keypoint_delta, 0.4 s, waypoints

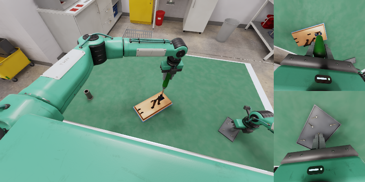R 635 758 218, 0 100 0, 100 0 -9, 2. L 187 523 465, -1 100 2, 99 0 11, 33. Base. Camera 773, 0 82 57, 100 0 0

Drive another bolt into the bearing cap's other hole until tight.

R500500500505501499496501500 L500501499491500499510500501
